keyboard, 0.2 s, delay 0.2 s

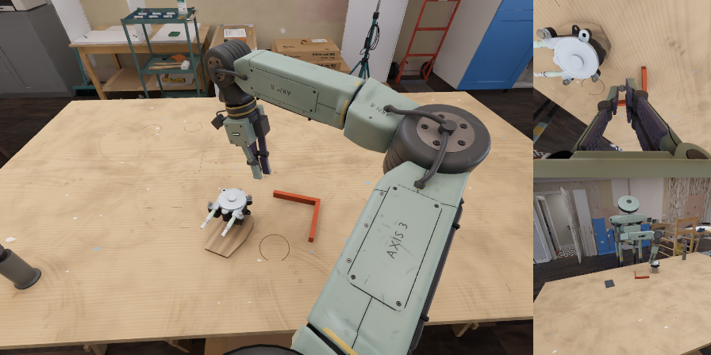R -18 414 468, 21 97 -11, 44 1 90, 11. Base. Camera 554, 0 68 73, 100 0 0

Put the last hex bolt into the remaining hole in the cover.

> a12 s1 q19 j2 x11
